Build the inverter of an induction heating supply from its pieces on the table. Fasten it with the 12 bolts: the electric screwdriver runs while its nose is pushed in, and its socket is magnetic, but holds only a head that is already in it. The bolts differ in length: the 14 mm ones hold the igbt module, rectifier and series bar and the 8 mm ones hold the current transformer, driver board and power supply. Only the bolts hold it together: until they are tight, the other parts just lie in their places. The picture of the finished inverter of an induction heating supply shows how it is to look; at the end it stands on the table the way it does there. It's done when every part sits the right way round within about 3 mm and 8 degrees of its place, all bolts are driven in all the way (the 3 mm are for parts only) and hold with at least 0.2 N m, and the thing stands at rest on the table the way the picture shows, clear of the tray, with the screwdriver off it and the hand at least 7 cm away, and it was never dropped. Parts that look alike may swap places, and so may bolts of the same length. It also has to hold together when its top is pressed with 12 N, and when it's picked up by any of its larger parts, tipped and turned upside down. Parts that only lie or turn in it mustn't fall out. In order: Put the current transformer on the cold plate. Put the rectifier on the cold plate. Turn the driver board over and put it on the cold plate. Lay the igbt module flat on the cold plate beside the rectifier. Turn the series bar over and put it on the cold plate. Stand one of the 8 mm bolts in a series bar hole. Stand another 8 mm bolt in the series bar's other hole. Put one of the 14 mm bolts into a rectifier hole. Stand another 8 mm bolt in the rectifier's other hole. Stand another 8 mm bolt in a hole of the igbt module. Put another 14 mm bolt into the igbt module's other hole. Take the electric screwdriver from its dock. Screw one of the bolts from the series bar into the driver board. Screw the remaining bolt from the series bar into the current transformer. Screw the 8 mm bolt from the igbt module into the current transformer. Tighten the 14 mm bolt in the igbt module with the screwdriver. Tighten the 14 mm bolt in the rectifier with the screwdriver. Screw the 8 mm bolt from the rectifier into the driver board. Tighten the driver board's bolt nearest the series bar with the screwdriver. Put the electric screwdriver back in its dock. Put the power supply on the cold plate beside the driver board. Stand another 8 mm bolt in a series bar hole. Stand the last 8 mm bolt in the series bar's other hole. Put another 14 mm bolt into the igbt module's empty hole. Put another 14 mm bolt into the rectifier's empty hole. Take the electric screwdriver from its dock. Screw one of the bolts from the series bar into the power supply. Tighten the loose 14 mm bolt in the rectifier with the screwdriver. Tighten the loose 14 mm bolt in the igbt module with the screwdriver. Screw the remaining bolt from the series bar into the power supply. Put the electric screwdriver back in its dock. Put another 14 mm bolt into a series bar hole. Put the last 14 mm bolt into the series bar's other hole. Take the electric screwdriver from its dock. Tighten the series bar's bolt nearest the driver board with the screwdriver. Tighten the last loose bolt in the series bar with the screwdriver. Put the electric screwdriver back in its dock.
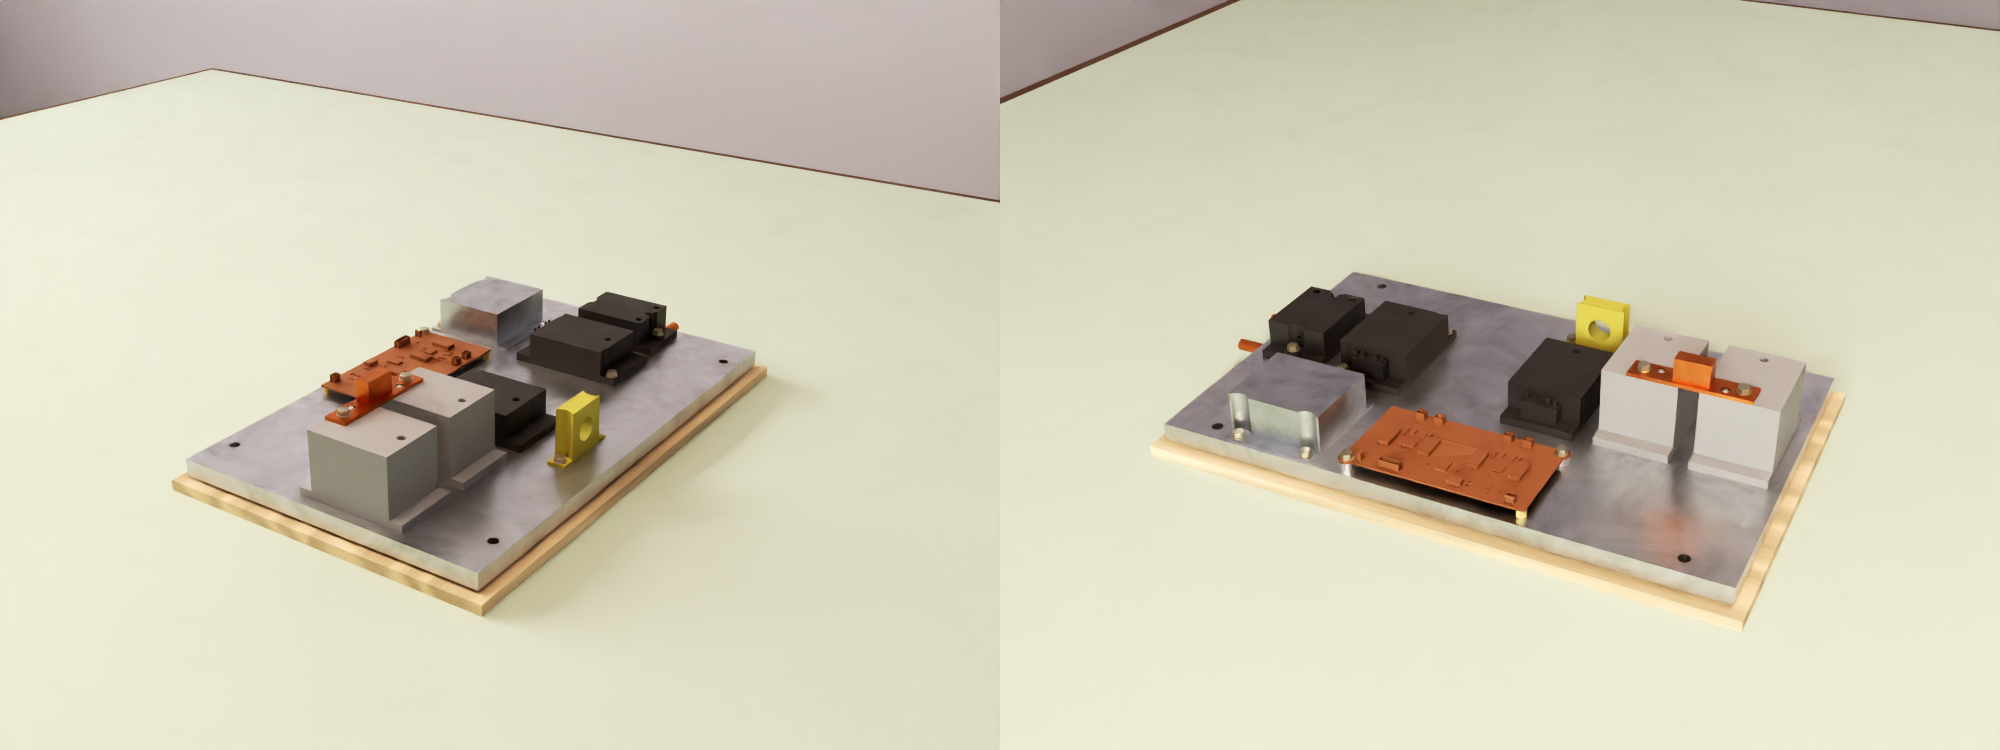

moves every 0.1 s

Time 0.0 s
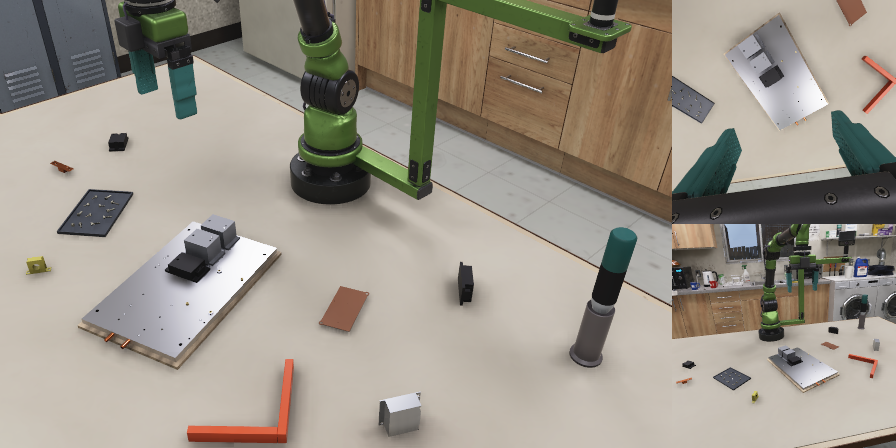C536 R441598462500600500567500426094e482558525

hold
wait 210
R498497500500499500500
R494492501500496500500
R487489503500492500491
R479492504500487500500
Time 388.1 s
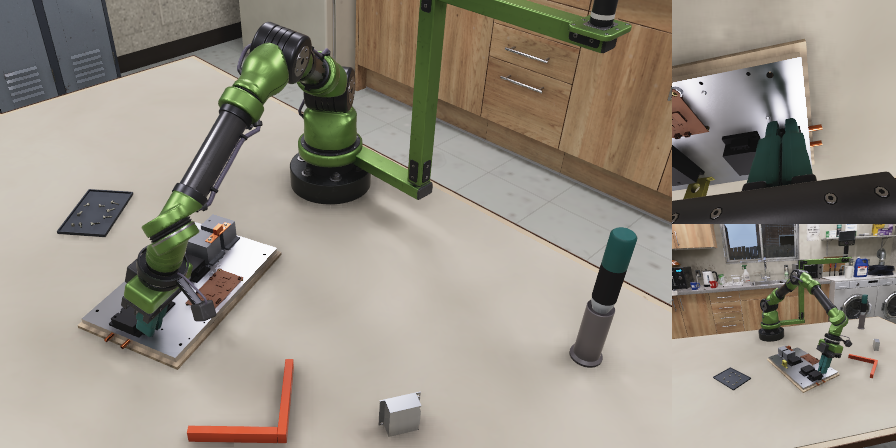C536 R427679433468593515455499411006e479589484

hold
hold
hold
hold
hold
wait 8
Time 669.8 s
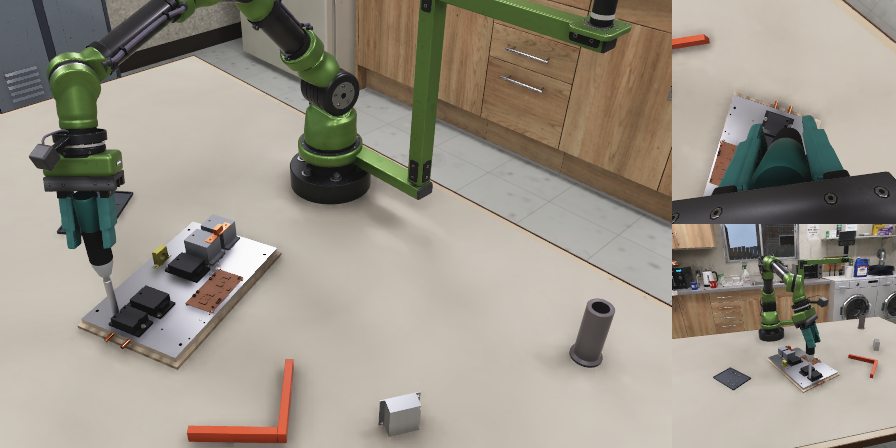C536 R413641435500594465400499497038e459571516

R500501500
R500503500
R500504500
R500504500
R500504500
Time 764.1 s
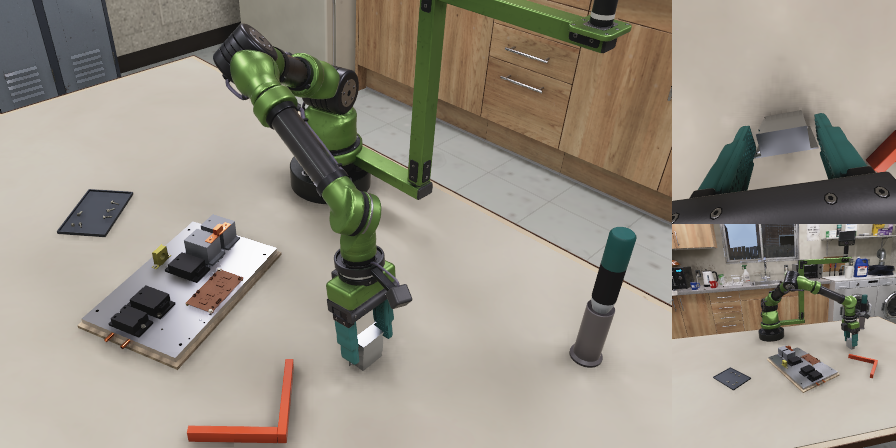C536 R511679423509599490429500430069e466592488

hold
hold
R500499500
R500491500
R500482500
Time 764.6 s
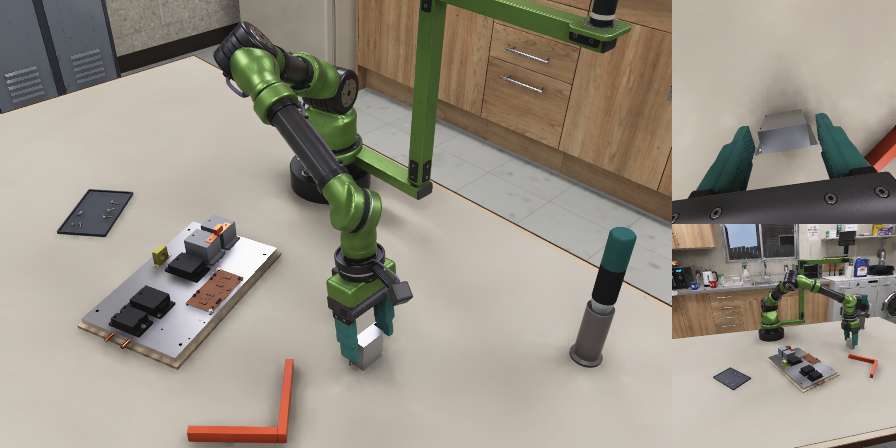C536 R511676423509599490429500430064e466591488

R499475500501500501500
R499473501503500503503
R501478500507500506500
R502485498511500510496
R503489497512500512500
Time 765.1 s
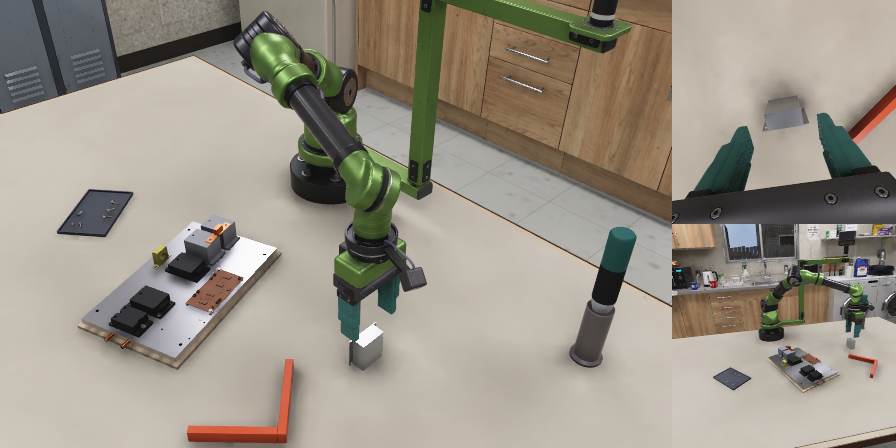C536 R512665422498600502429500430067e474587487

R503492497512500512491
R503496497512499512500
R503498496512499512500
R503500496512500513500
R503502497512500513500
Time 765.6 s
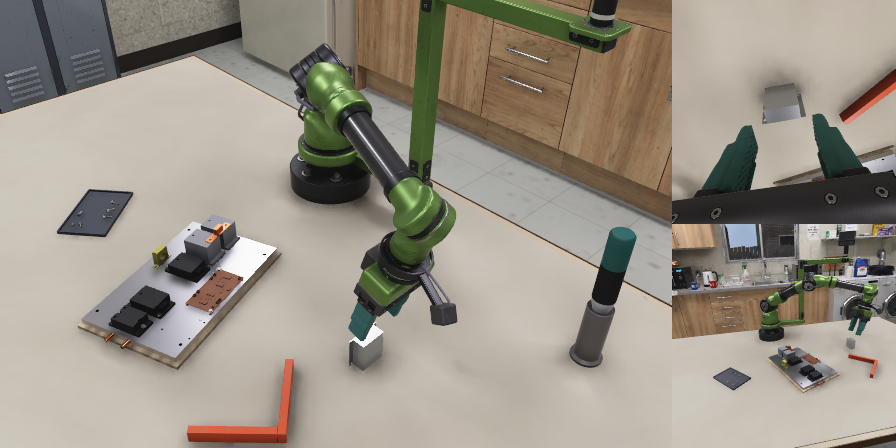C536 R513663420476594524429500429058e494596478

R502504498512500511500
R502507499510500509500
R501511500506500506500
R500513501
R499508501
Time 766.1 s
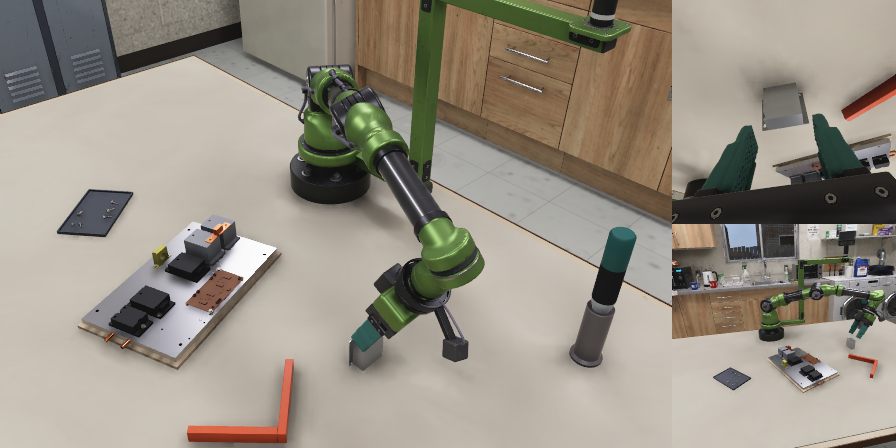C536 R514668420465587535429500429058e509610473

R500503501
hold
hold
hold
R500500500500500501500
hold
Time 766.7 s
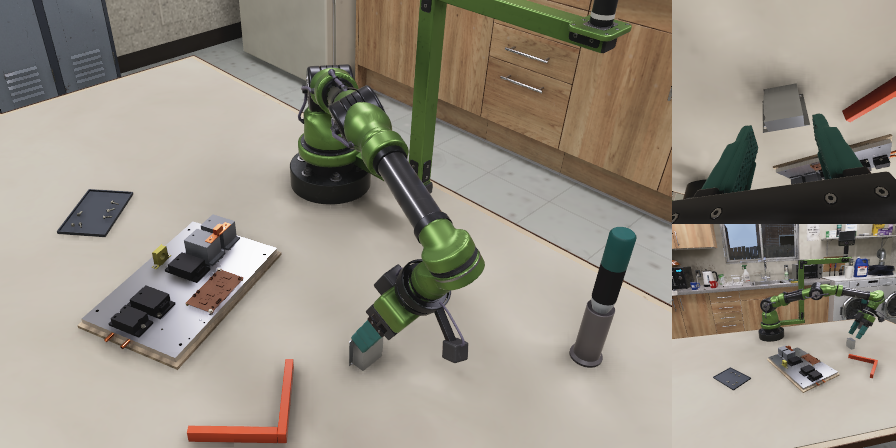C536 R514668420465587535429500429058e508610473

hold
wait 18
R499505500
R498512501
R497515502
R498514502
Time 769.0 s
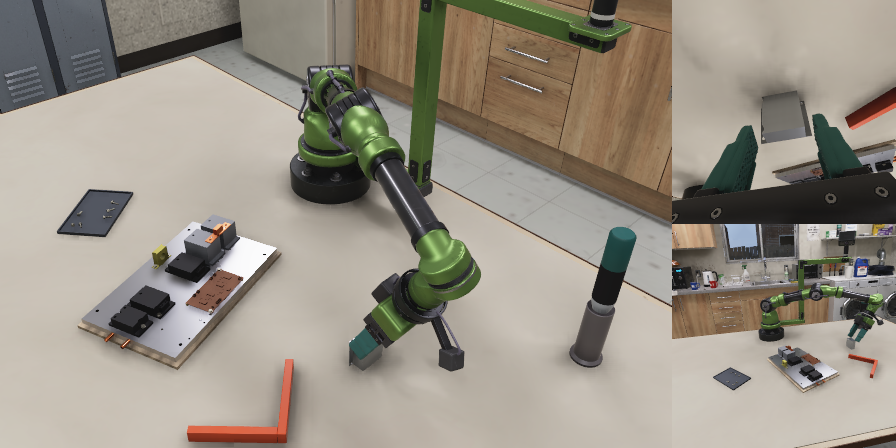C536 R513673421465587535429500429058e507610473

R499512502
R499511502
R498509501
R499508501
R499505500e495503499
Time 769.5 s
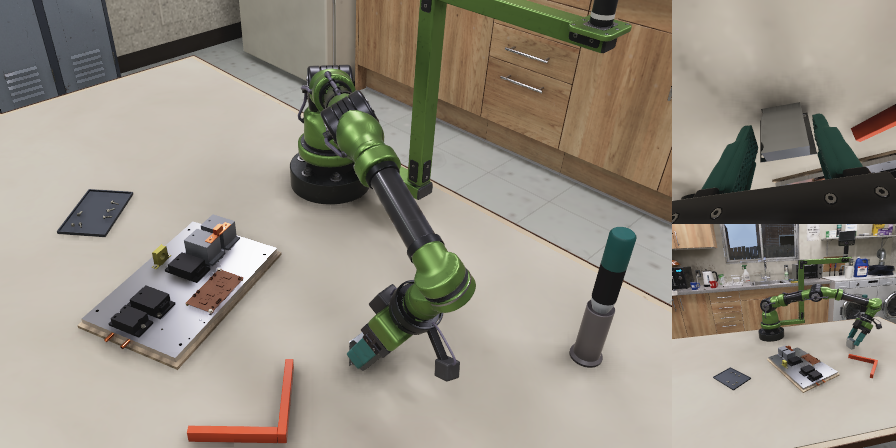C536 R512678422465587535429500429058e505611472

hold
R500501500
R500501500500500500460
R500500500500500500460
R500500500500500500460
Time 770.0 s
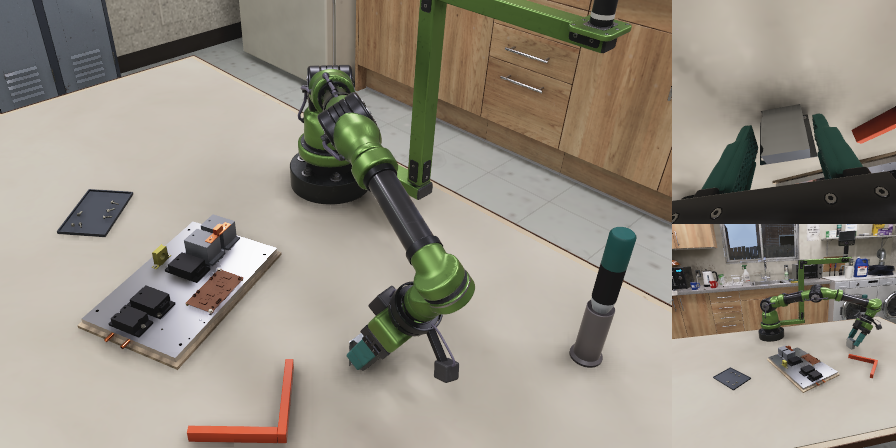C536 R512679421465587535429500429056e504612472

hold
R500500500500500500460
R500500500500499500490
R500500500500500500490
R500500500500500500490
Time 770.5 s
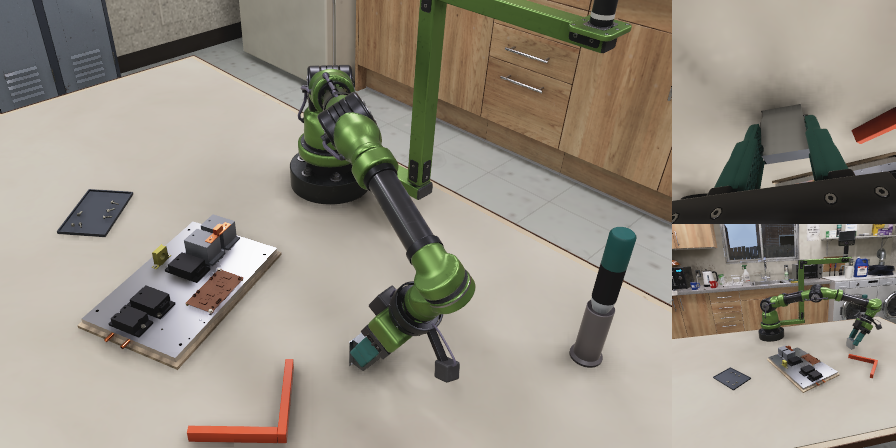C536 R512679421465587535429500429043e504612472

hold
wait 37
R499496501
R498488501498500498500
R495482500495501496500
R491481501491502493500
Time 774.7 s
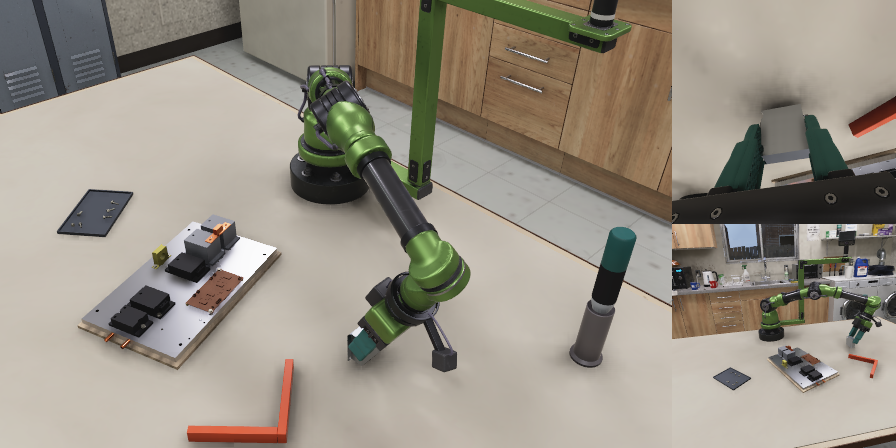C536 R511675422467589532429499429043e501606473

R487485502488503490500
R485488503487504488500
R484491503487504488500
R483492504487505488500e455480523
R482493504488505488500
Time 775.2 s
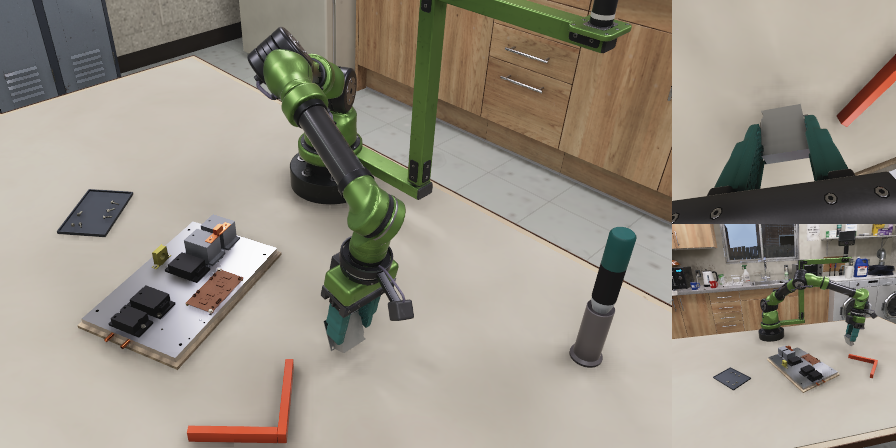C536 R503670423489599511424498435043e476590484

R480493504488506488500
R479493505488507489500
R477494505488508489500
R475496505488508489500
R473496505489509489500e466498532
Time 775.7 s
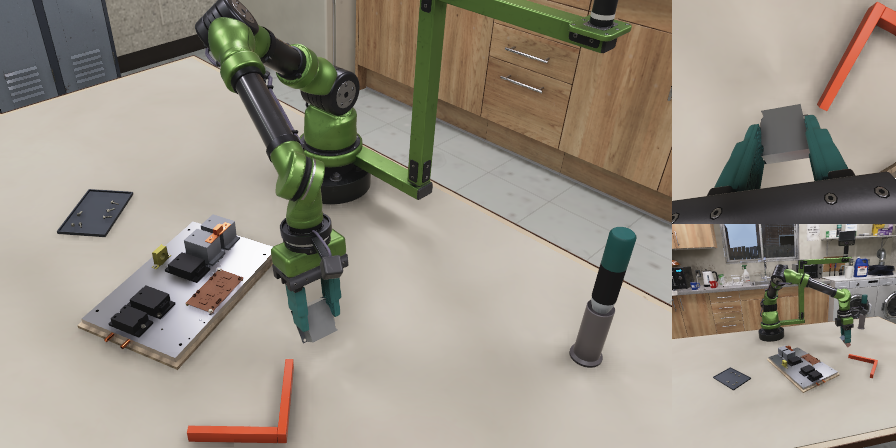C536 R491667426510599487416501445043e457584500

R472497505489510490500
R471497506489512491500
R470497506489512492500
R470498506490513493500e487494531
R469499506490514494500e496488528
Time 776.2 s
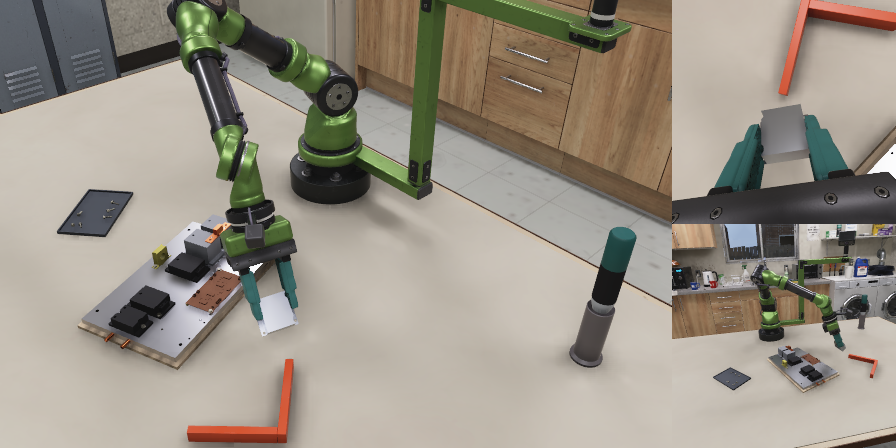C536 R476666429520591464407507464043e444583518

R469499507490514495500e504484524
R470499506490515496500e508483520
R472499506490516498500
R474499506491515500500
R475500505491515500500
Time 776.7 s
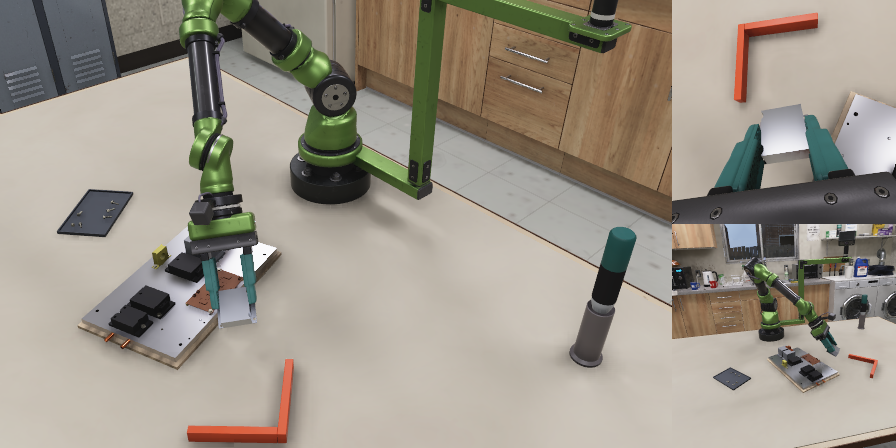C536 R460666432512582444401508490043e448574528

R476501505490515501500
R478501505490516503500
R480501505490516504500
R481501504490515504500
R482502504490515504500
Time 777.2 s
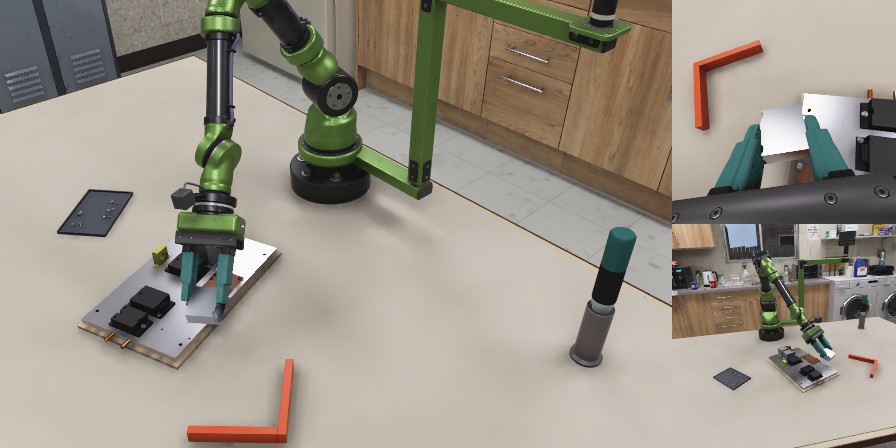C536 R449668435491570429402504517043e460567524

R484502503490515505500e502503489
R485504503490514506500
R486507503490513506500e487513488
R489509503491511505500e481517489
R492512503494508504500e477520491
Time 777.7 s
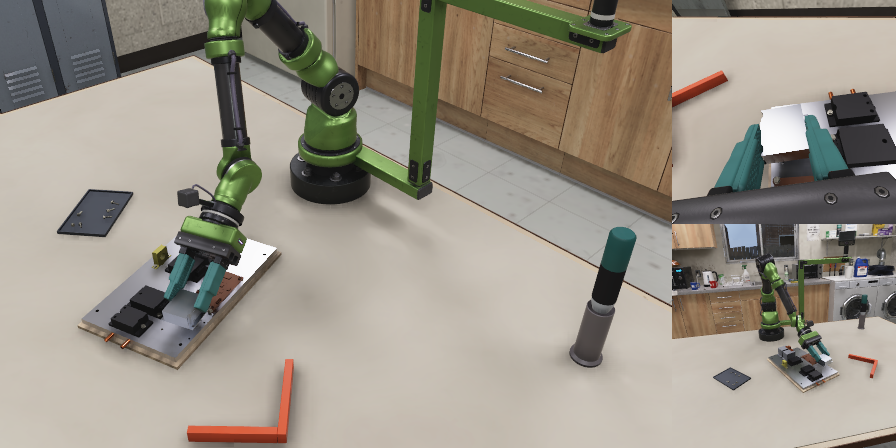C536 R441671436466554423409501541043e456572518

R496513501496505503500
R498511500e482517496
R500507500
R500502500499500500500
hold
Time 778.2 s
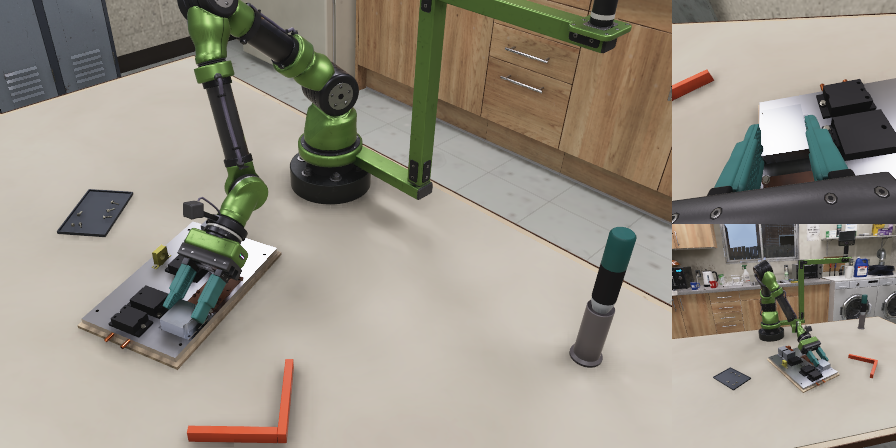C536 R440676437461550423411500545043e449579516

hold
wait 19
R500500500
R500502500e494505502
R500504500499499500500
hold
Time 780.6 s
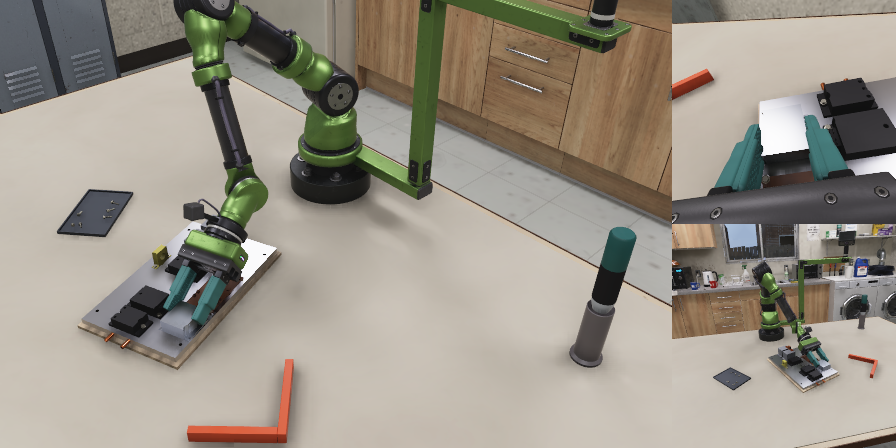C536 R440677437461550423411500545043e447580516

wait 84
R500501500500500499514
R500501500500500499507
hold
hold
hold
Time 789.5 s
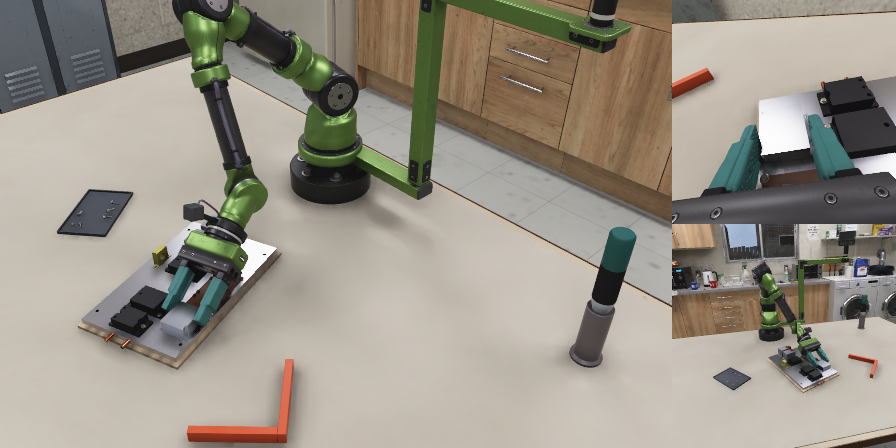C536 R440677437462550422410500545050e446581516

R500500500500500500500
R500499500
R502492503e500496508
R503484506e501490516
R502479508503498500500e506483523
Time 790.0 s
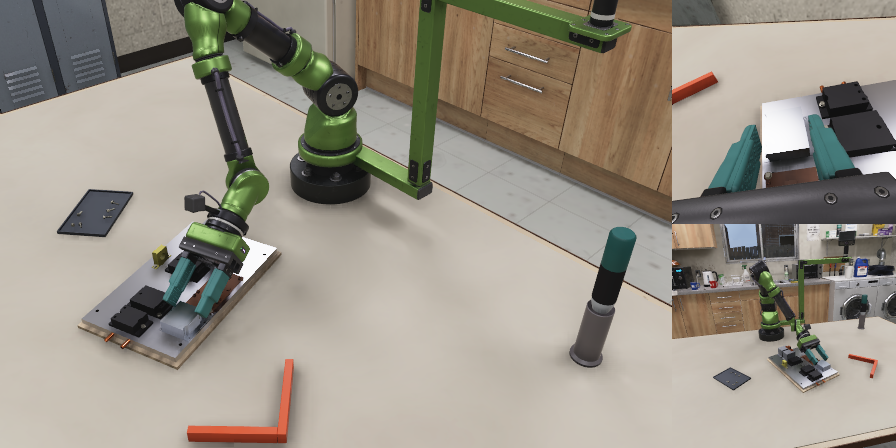C536 R441673439462551423410500544050e447579520

R499479509506495501503e510479528
R495483511509491501500
R491489512511488501495
R488493512513487502500
R487495512513487502491
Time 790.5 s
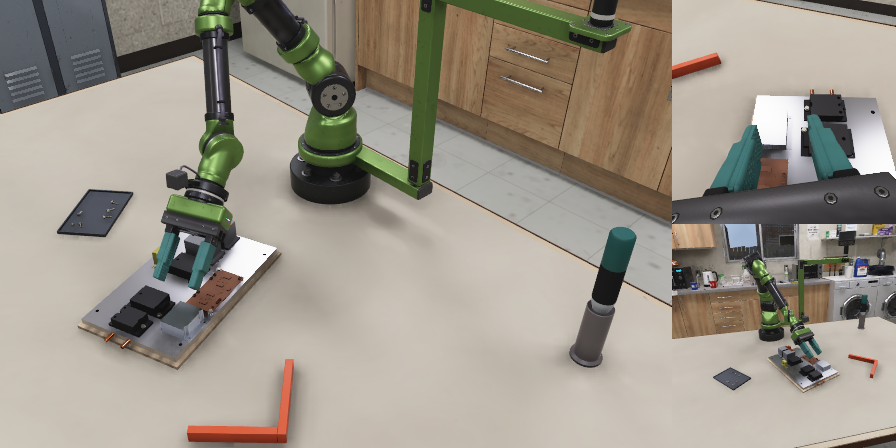C536 R437666445474564428404490526043e454568533

R486496514513487502500
R485497516514488501496
R482497518514488501500
R479498521514487502496
R477499524513487502500
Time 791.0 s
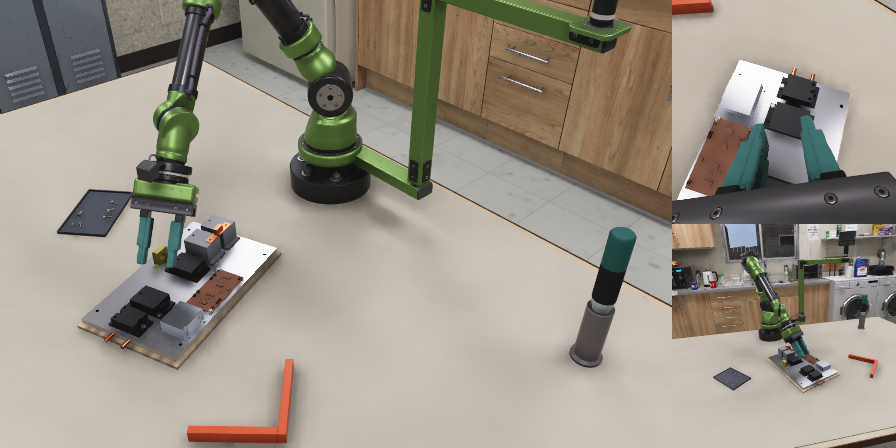C536 R427664454487580442401483499035e456566540

R474499527513488501496
R470500531513488501500
R466501534513488501495
R463502537513489501500e487509511
R463503539511490502495
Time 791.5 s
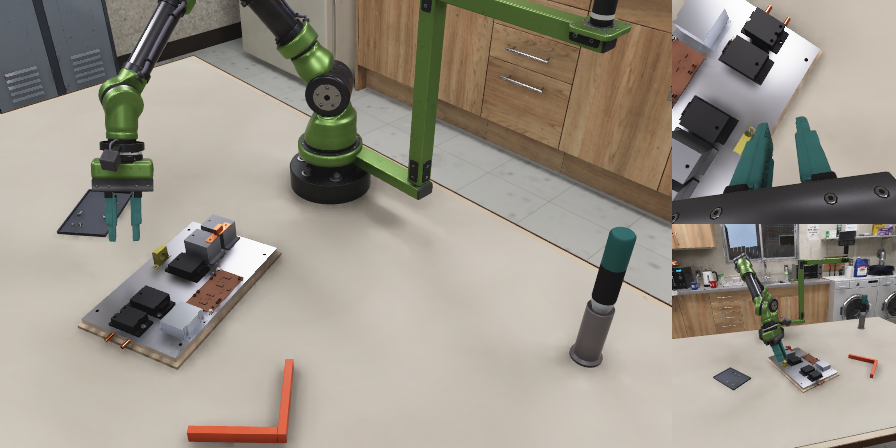C536 R409665472496592460405484474021e450569547

R463505540509491502500
R463506540508493501500
R462508539507494500500e484515512
R462510538506495501500
R464513537504496501500
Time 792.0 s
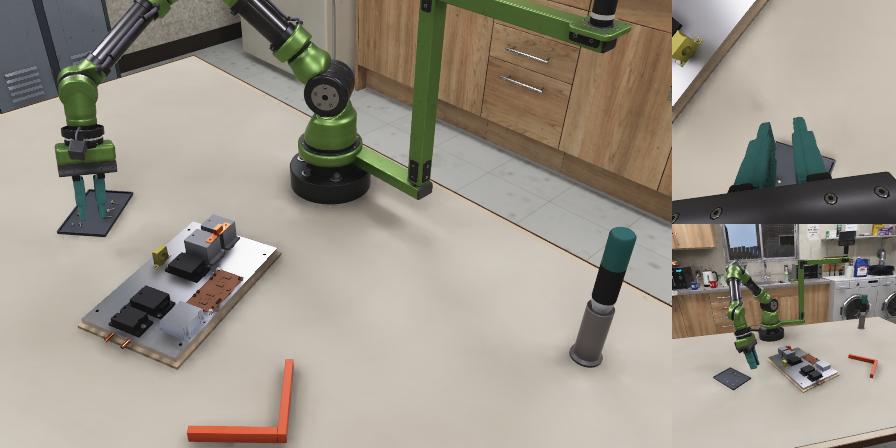C536 R389669493498596472409487460021e443576553

R465517536503498501503e485516506
R472523529502499500500
R482526519
R490523509500500501496
R496516503500500501500
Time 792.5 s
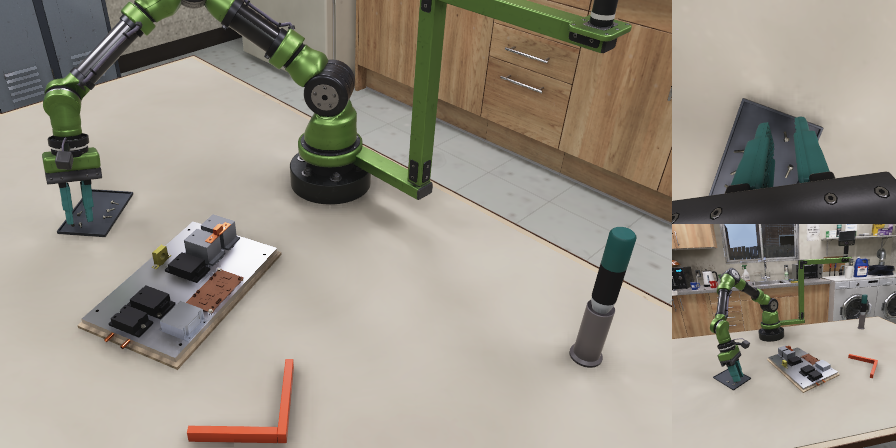C536 R378680505499597474410488459024e435585556

R499508500
R500503500500500500506
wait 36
R500500500500500500491
hold
hold
hold
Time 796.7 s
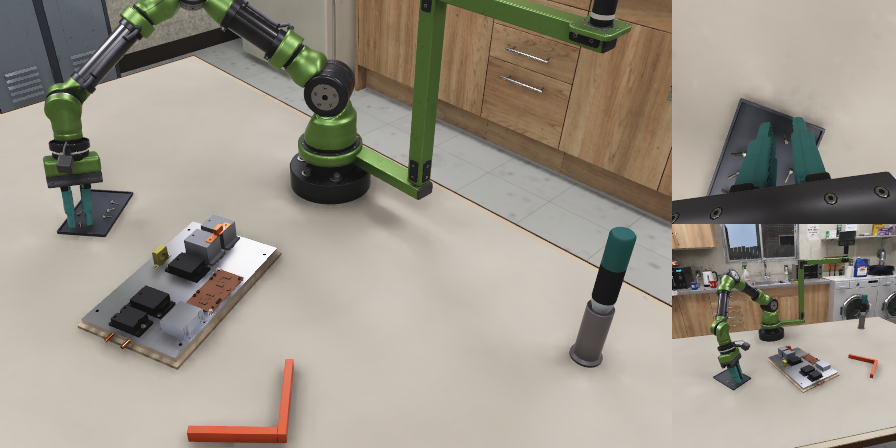C536 R378682505499597474410488458020e434586556

hold
hold
R500501500
R500504500
R500506500
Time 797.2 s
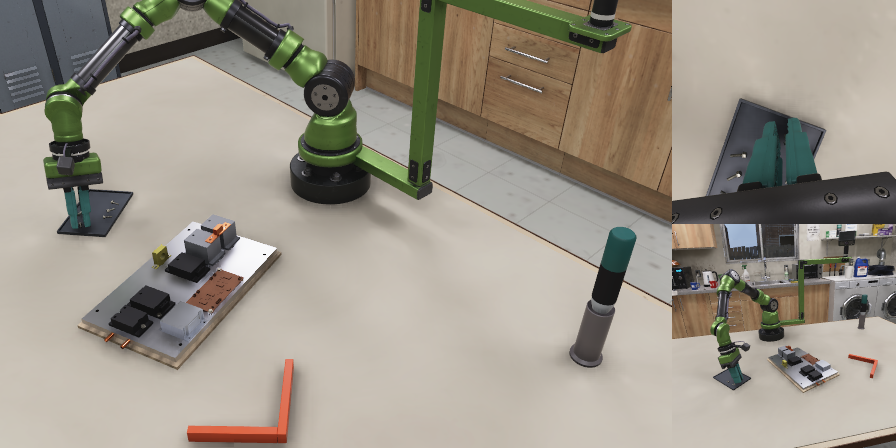C536 R378683505499597474410488458011e434586556

R500504500
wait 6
R500501500500500500489
hold
hold
hold
hold
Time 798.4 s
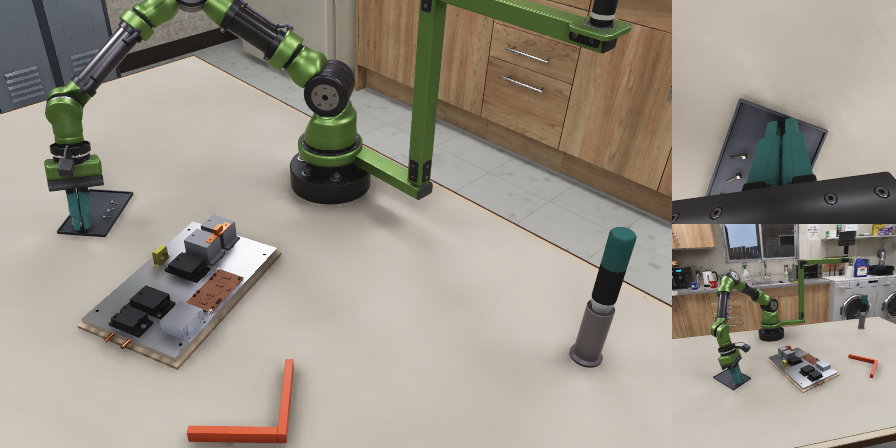C536 R378684505499597474410488458006e434587556

hold
hold
hold
hold
R500500500
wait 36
R500495500
R501487500500500499500
R505485499502499496500
R510489498504497492500
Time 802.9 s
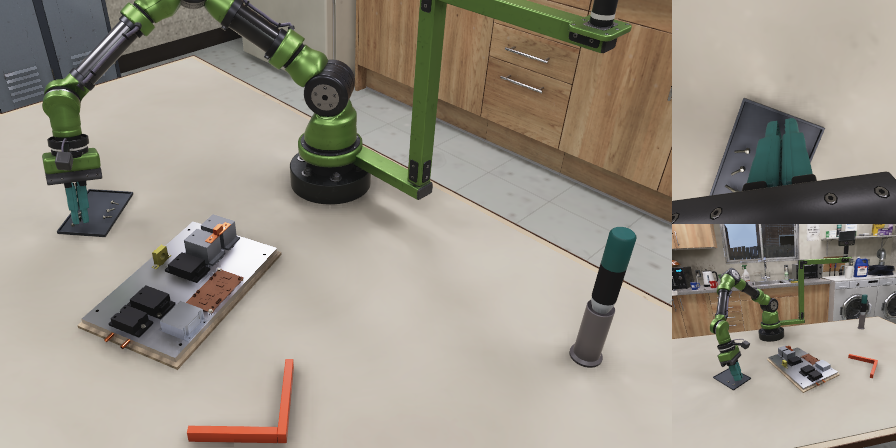C536 R379679505501597475410490458006e435585555

R511499498504497492500
R508509499503497494500
R504512499
R501509499
R500506500
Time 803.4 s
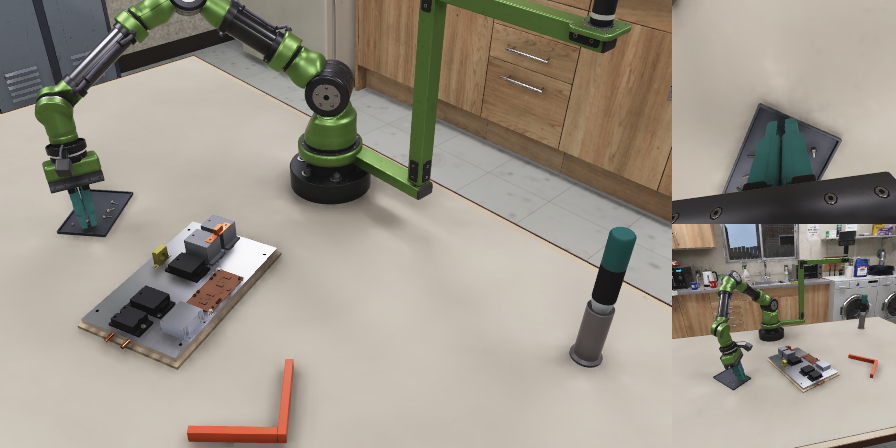C536 R382682504511597480411500454006e433588552

hold
hold
hold
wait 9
R500501500
R500502500
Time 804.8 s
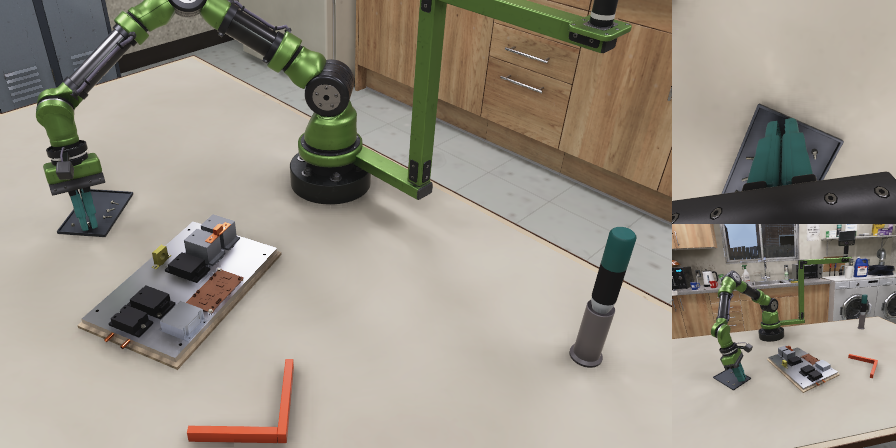C536 R382683504511597479411500454006e432588552

R500502500
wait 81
R500500500500500500514
R500500500500500500506
hold
hold
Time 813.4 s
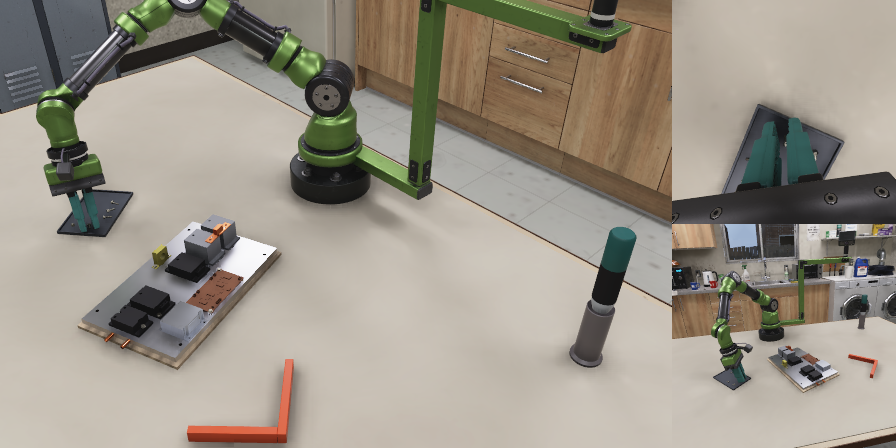C536 R382683504511597479411500454020e432588552

hold
hold
hold
R500493500
R499484502502500501500
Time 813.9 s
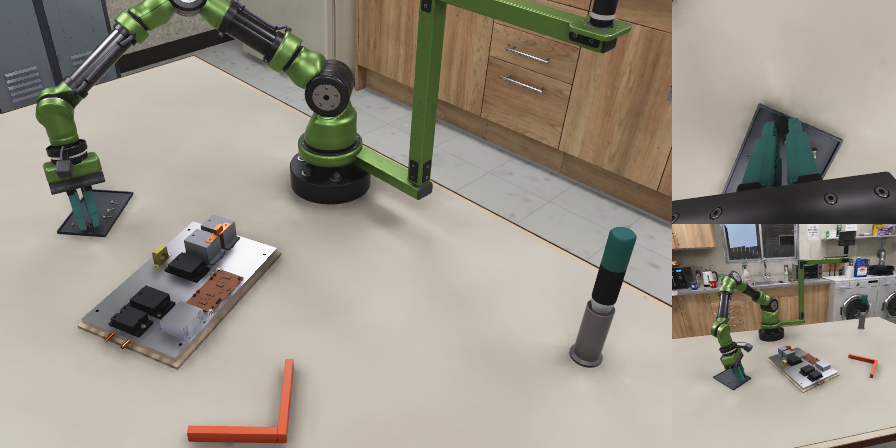C536 R382681504510597480411500454012e433588552

R496484507506500503500
R494490512510500505500
R494501512511500505500
R495510509509501504500
R497514505505501503500
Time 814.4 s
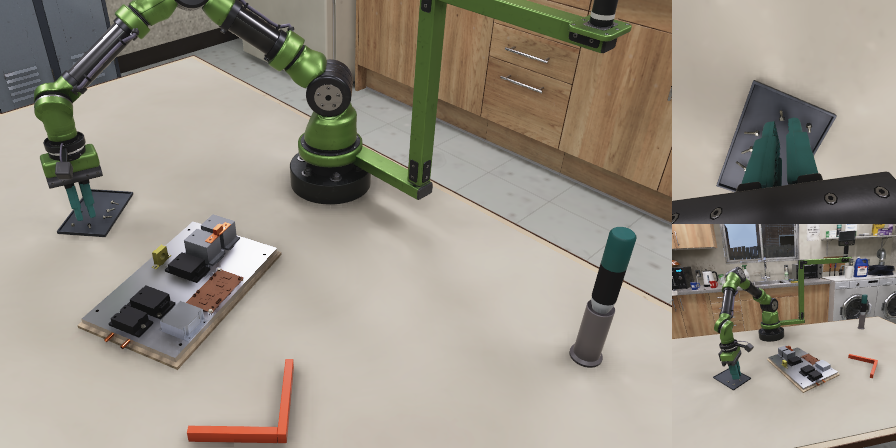C536 R379681509503600495411500455012e435584547

R499512502502500501500
R500507500
hold
hold
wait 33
R500501501500501500500
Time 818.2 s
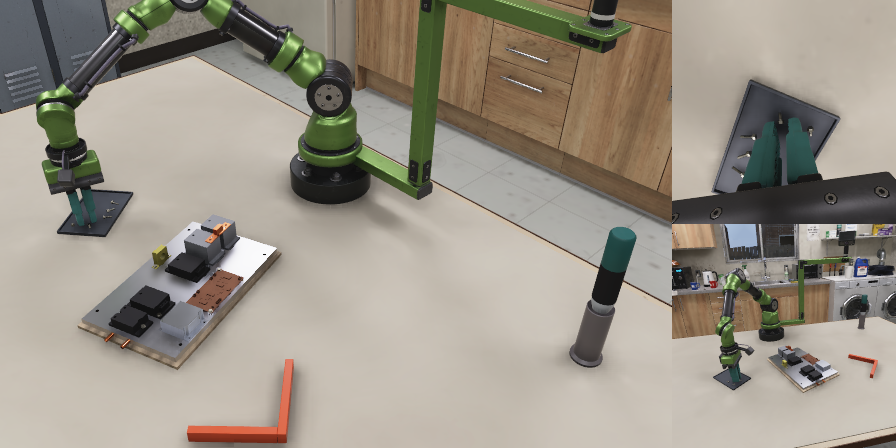C536 R379683509502600496411500455012e434585546

R501504501500502500500
R501505501500502500500e498503503
hold
R500501500
hold
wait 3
